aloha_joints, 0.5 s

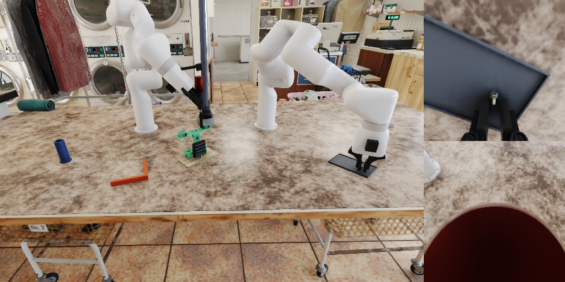R joints 19 -26 16 147 58 47 89, 346 -16 253, 2 65 -76, 100 -4 0, 30. L joints -156 -52 117 110 57 57 88, 513 603 31, 0 0 -100, 43 90 0, 13. Camera 1271 55 525, -89 -2 -45, 0 100 -3
[-2.725, -0.905, 2.040, 1.927, 0.993, 0.996, 1.531, 0.15, 0.326, -0.449, 0.273, 2.559, 1.015, 0.823, 1.556, 0.33]

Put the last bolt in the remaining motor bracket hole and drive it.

[-2.729, -0.904, 2.049, 1.929, 0.997, 0.990, 1.504, 0.15, 0.326, -0.448, 0.274, 2.560, 1.016, 0.820, 1.555, 0.00]
